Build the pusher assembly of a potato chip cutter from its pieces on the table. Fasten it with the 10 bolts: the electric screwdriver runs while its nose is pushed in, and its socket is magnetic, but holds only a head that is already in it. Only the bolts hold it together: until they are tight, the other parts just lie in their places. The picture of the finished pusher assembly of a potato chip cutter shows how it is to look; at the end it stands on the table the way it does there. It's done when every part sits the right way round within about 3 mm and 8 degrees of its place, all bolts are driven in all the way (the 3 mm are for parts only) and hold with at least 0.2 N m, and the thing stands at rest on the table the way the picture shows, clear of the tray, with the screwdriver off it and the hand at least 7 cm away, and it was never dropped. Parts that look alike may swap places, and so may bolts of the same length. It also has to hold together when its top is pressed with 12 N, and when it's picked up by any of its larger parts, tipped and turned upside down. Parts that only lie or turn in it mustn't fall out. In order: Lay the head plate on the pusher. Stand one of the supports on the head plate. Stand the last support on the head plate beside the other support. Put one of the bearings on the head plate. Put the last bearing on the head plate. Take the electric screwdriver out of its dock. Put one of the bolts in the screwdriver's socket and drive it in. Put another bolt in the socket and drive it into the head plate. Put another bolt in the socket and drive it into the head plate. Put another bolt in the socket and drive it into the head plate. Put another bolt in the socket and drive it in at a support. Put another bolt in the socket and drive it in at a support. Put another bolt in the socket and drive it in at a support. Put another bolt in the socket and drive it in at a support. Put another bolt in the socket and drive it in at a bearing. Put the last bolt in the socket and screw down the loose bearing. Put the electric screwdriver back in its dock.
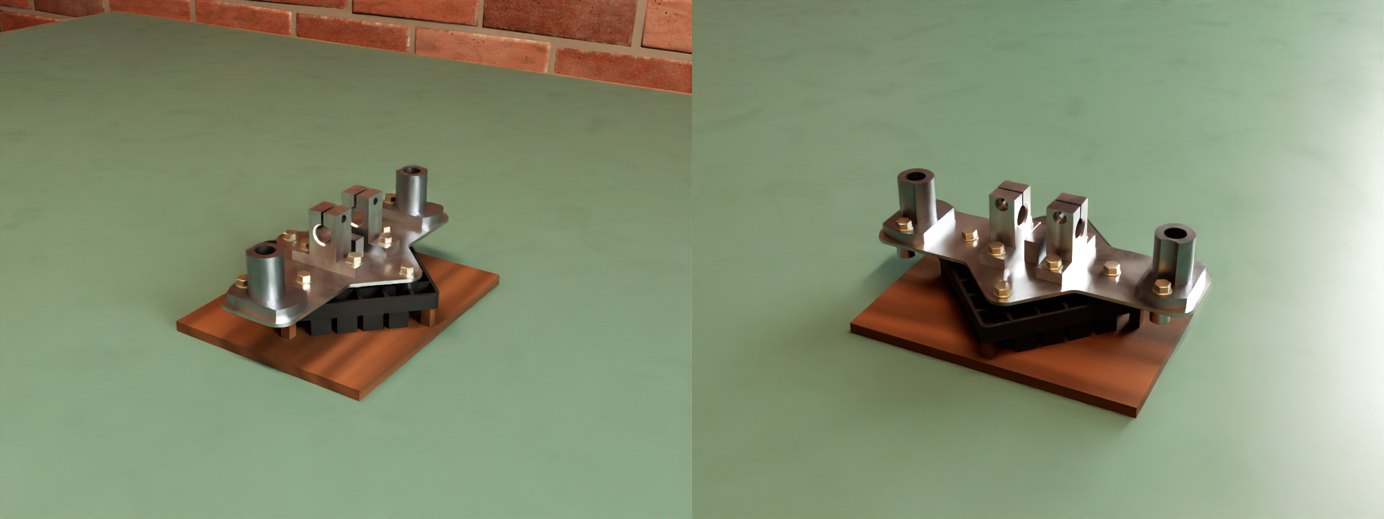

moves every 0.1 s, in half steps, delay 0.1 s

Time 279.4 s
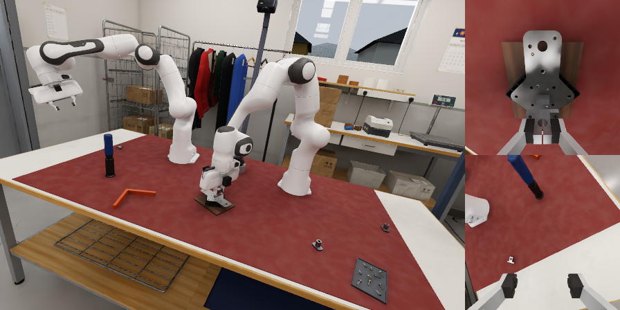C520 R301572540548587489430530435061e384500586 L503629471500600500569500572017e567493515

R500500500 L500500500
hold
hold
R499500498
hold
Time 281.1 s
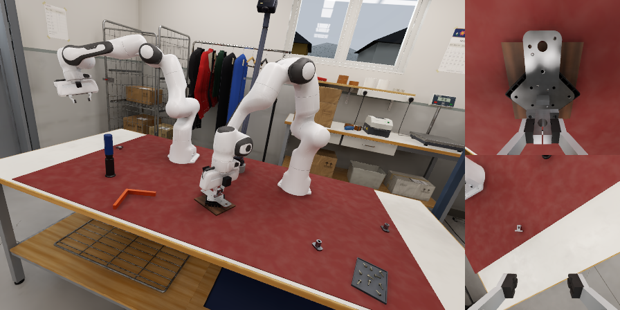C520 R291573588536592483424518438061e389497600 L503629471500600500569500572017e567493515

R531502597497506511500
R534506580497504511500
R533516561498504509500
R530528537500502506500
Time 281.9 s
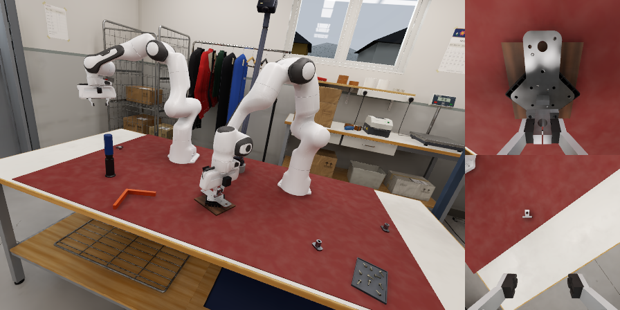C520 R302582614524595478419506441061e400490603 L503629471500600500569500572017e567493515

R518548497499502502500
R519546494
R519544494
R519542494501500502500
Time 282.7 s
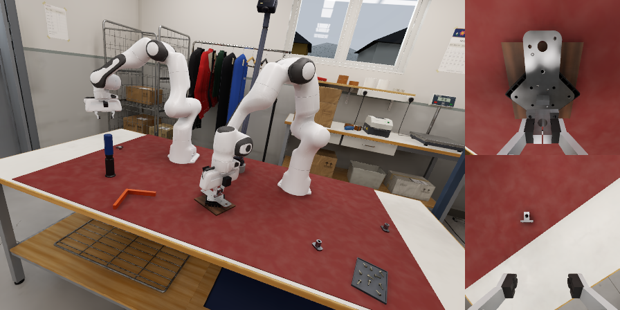C520 R311601612521595476419504442061e401490603 L503629471500600500569500572017e567493515

R527544494501502502500
R530542495
R531540493501500502500
R534540494
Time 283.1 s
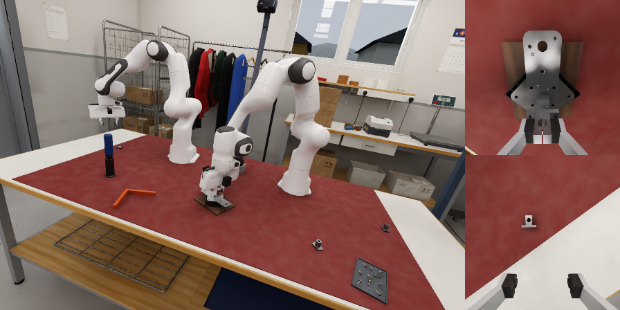C520 R317610611520595476418503443061e401490604 L503629471500600500569500572017e567493515

R531538493499500502500
R529540493
R527540494501502502500
R527542494
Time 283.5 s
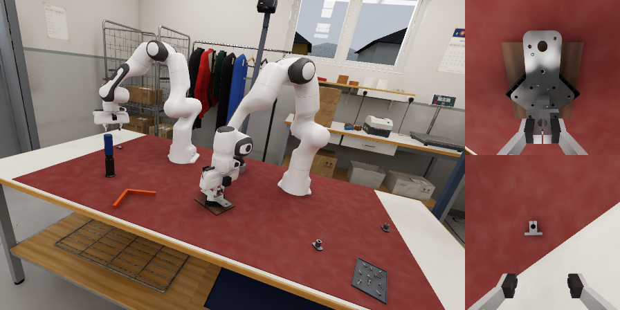C520 R324619610519595475418501443061e401490605 L503629471500600500569500572017e567493515

R526542497501500502500
R524540497499500502500
R522536496
R518528497
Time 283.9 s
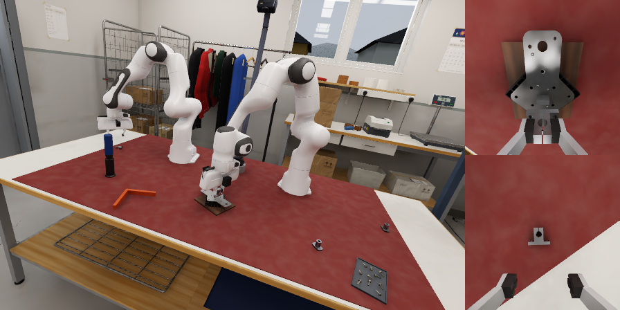C520 R329628609517595475418500443061e399492606 L503629471500600500569500572017e567493515

R512520497
hold
hold
R500500500
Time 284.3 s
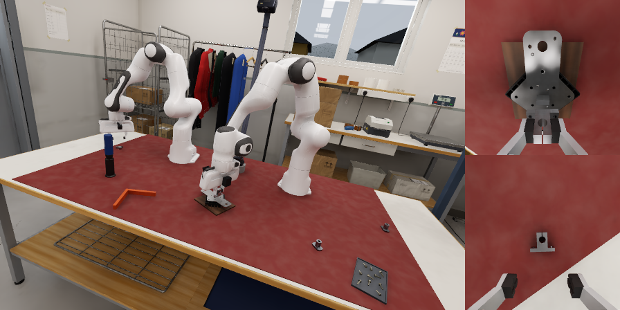C520 R331631608517595475418500443061e398493607 L503629471500600500569500572017e567493515

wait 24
L500502500
L500506500500498500500
L501512502
L500514500
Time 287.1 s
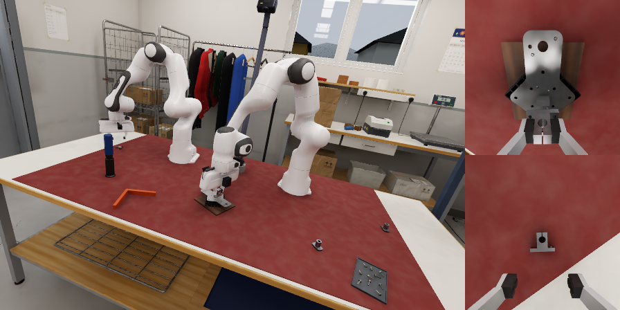C520 R331631608517595475418500443061e398493607 L503630471500600500569500573017e566493515

L500512500
L500508500
L500508500
hold
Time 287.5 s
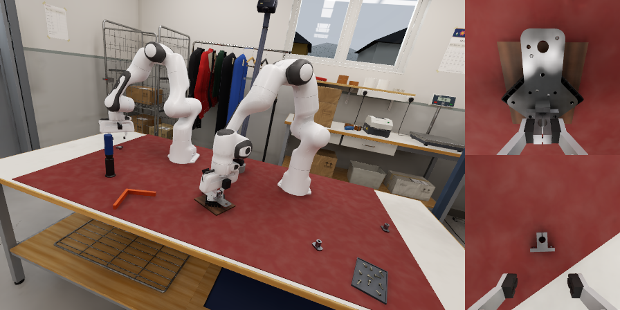C520 R331631608517595475418500443061e398493607 L503632471500600500569500573017e565495514

L500504500
hold
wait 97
R500502500500500500494 L500500500500500500515
R503508495 L500500500500500500511
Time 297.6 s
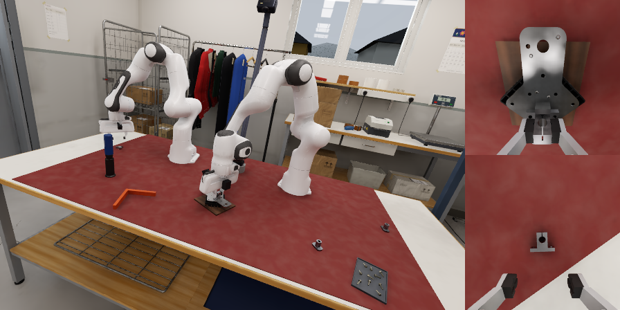C520 R331631608517595475418500443061e398493607 L503633471500600500569500573017e564495514

R505518490500498500500
R506530486498494501500
R508536485498494499500
R509536487
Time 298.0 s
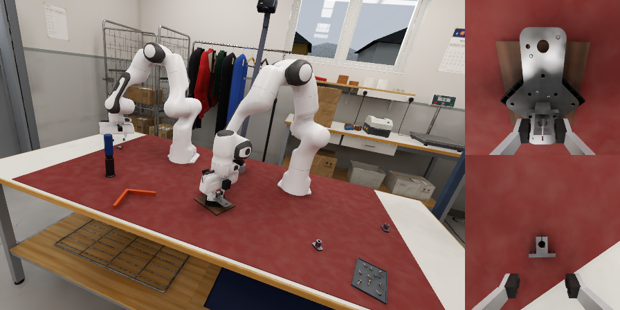C520 R332635607518595475419500442055e396495608 L503633471500600500569500573028e564495514

R505528490
R505522494 L500496500
R505516496 L500490500
R504512499 L499478498
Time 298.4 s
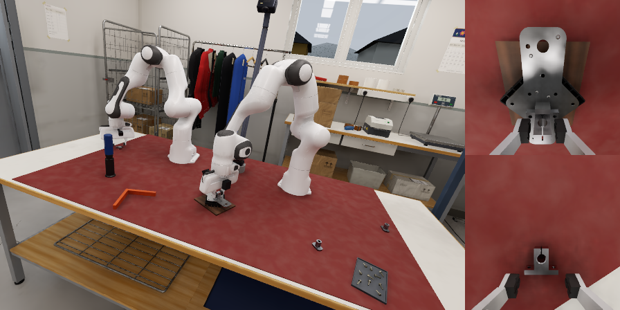C520 R333641605519595475419500441055e392498610 L503633471500600500569500573028e564495514

L499468498
R500502500 L504456493500502500500
R500502500 L514448483500506500500
L530450466500510500500
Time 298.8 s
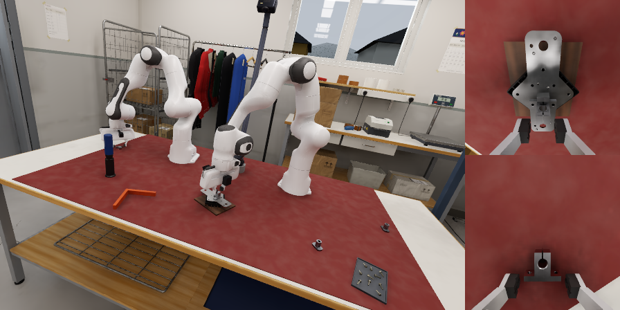C520 R334643604519595475419500441055e391499610 L503627471500600500569500573028e569492515

R500500500500500500460 L544456452500514500500
R500498500500500500460 L557470433502518499500
R500500500500500500460 L559480424502522499500
R500500500500500500490 L563486417500522500500
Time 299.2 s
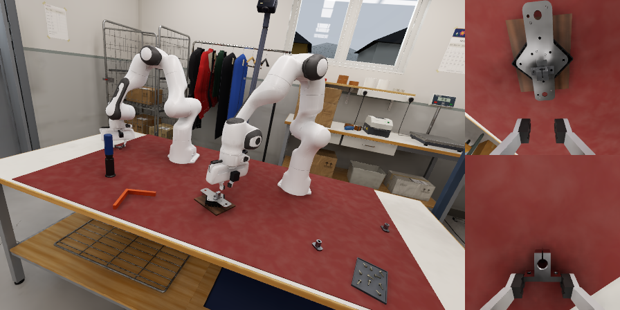C520 R334643604519595474419500441043e391499610 L511617463500600500575500566028e579487514

R500500500500500500490 L561482417500522500500
R500500500500500500490 L563484417499522498500
L565486416499522498500
L568488420500522500500
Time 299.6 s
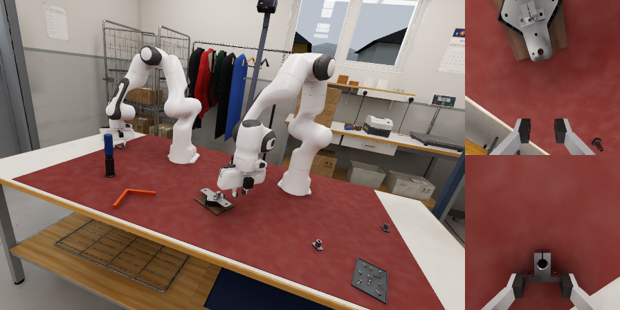C520 R334643604519595474419500441041e391499610 L526613443500600500586500550028e583486510

L571486423500522500500
R500496500 L575484428498522499500
R500490500 L580484431498522499500
R500476500 L573484437500520500500
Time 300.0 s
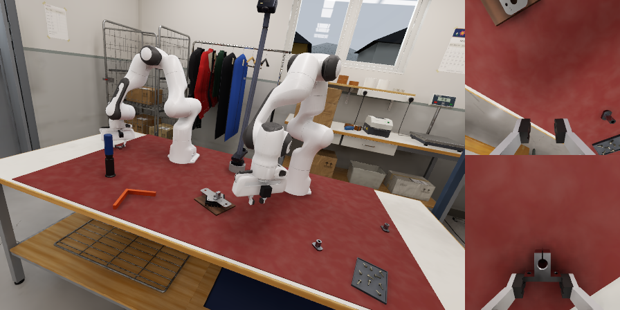C520 R334643604519595474419500441041e391499610 L541611427500600501594500534028e587486506

R500464500 L565486443500518500500
R498460499 L548492457500514500500
R499468498 L529494471500508500500
R500482500 L513498486499504498500
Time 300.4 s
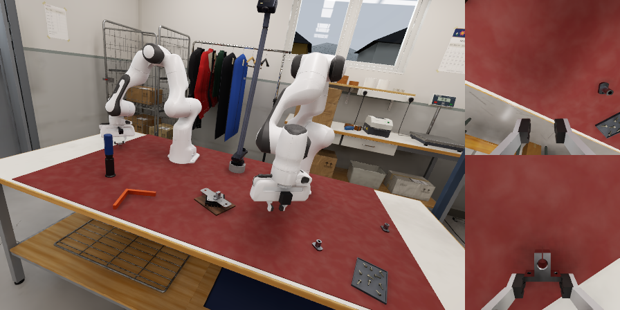C520 R334637604518595475419500441041e395495608 L554608416500600500598500522028e590487503

hold
hold
hold
hold
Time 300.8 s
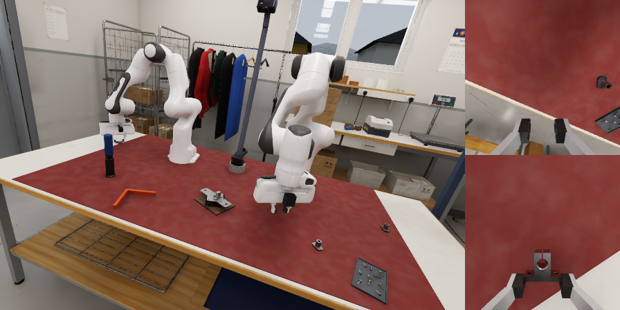C520 R334634604519595474419500441041e397494607 L557607414500600500598500519028e590487502

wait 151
R502502499
R504504499e494500487
R504504499501500498500e490500472
Re489498464
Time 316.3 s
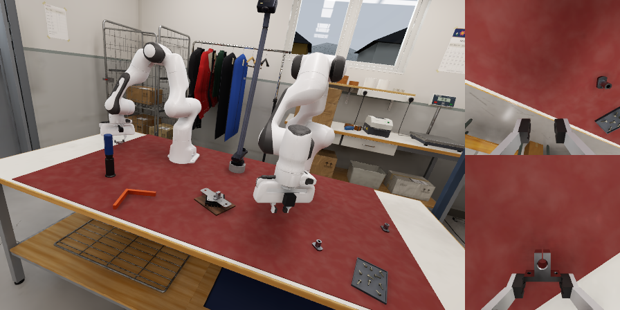C520 R334635604519595474419500441041e396494606 L557607414500600500598500519028e590487502

Re491498463
R498496501501498502500e494498466
R498496501e497498474
R498496501
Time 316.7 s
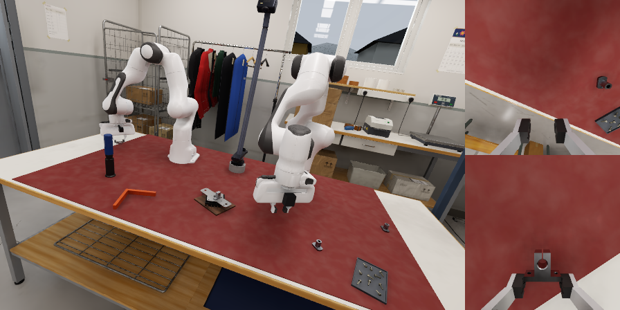C520 R334634604519595475420500441041e394493599 L556607414500600500598500519028e590487502

hold
hold
hold
hold
R500500500
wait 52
R496490499
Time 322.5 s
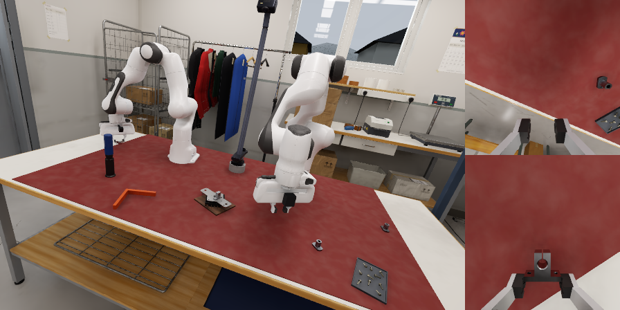C520 R334634604519595475420500440041e394493597 L556607414500600500598500519028e590487502

R489476499
R477452499
R468432497501498498500
R460412499501498496500
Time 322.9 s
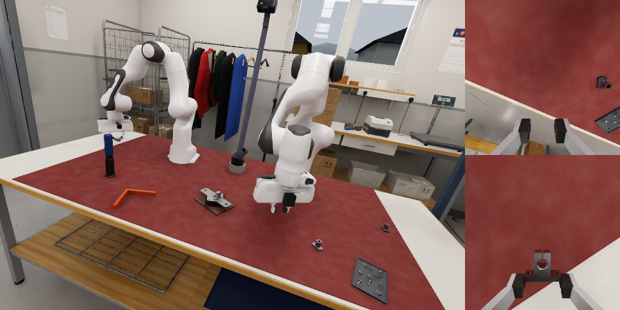C520 R331627604519595475420500440041e397491596 L557607414500600500598500519028e590487502

R458402500501498496500
R455398503499498496500
R454398499501498496500
R452398500500498494500
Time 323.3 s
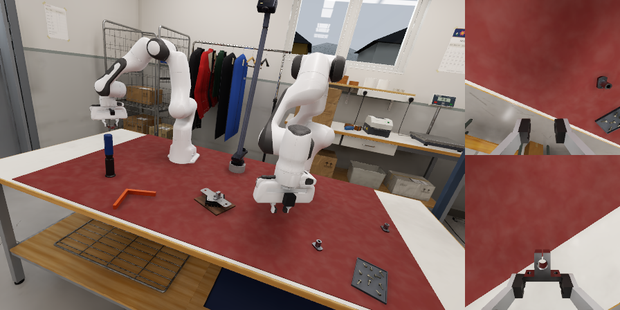C520 R322607604522595476421503439041e404487594 L557607414500600500598500519028e590487502

R452396500
R452398501499498496500
R451400498499496496500
R453418482500496494500
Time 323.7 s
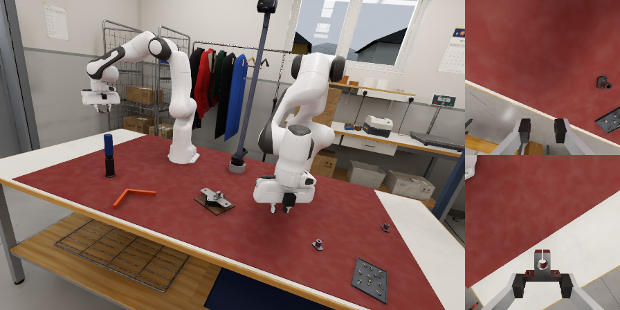C520 R312584603525594477422505438041e406486593 L557607414500600500598500519028e590487502

R456440463502496493500
R456464436502496491500
R457482417501494489500
R462494401501494489500
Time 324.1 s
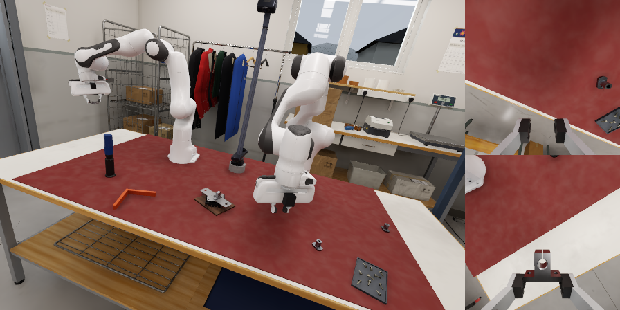C520 R302572594530593479424510436041e402488592 L556607414500600500598500519028e590487502

R469500394501494489500
R478502390500494492500
R486504387500494492500
R495502389500496492500
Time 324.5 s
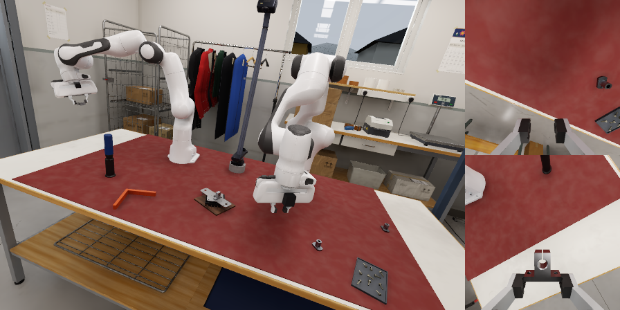C520 R297572571538591482428517433041e393493587 L556607414501600500598499519028e590487502

R499502390500496492500
R508500393500496494500
R518500391500496494500
R529500393500496494500
